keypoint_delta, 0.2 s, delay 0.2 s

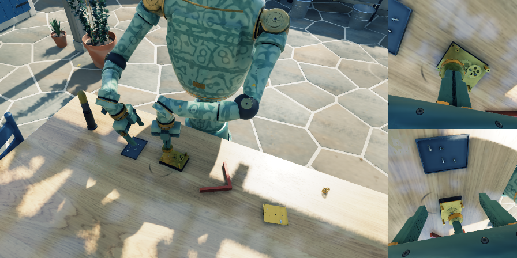R -210 851 782, 38 92 7, 18 -15 97, 90. L -84 885 752, 0 100 1, 100 0 -7, 3. Base. Camera 983, 2 72 69, 100 -3 0

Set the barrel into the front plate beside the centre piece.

R500500500 L501527500495501500504501499
